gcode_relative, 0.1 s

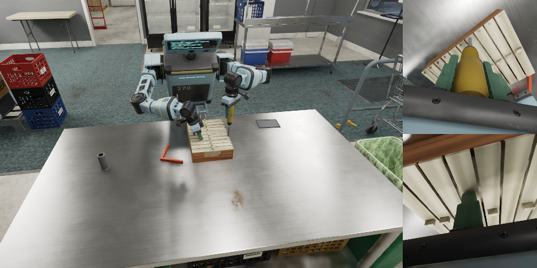R 559 6 852, 1 34 -94, -100 0 -1, 0. L 556 169 994, 0 0 -100, 65 -76 0, 37. Base. Camera 1625 -145 1681, -79 11 -60, 14 99 0

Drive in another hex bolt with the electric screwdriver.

T2 G91 G1 X-0.4 Y0.1 Z-1.7 A0.0 B0.0 C0.0 S27.1
